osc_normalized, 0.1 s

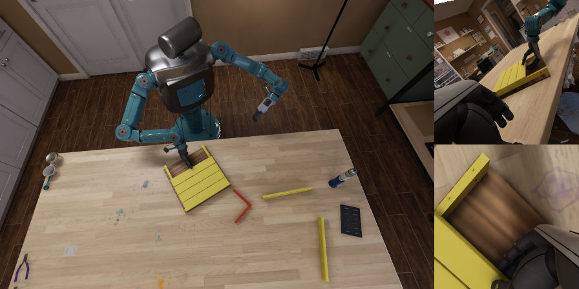R 579 -238 49, 93 5 -36, -36 -1 -93, 16, tips 15 32 124, 20 63 125, 3 63 126. L 538 251 142, -2 -31 -95, -40 87 -28, 36, tips 15 -21 125, 21 -72 125, 4 -72 126. Base. Camera 1052 -250 1157, -42 18 -89, 49 87 -6

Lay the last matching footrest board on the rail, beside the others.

[-0.050, 0.000, 0.046, 0.000, 0.000, 0.000, 0.29, 0.000, -0.039, 0.003, 0.001, 0.036, 0.000, 0.003, 0.034, 0.002, 0.000, 0.000, 0.000, 0.000, 0.000, 0.000, 0.26, 0.000, 0.000, 0.000, 0.000, 0.000, 0.000, 0.000, 0.000, 0.000, 0.000, 0.000, 0.000]
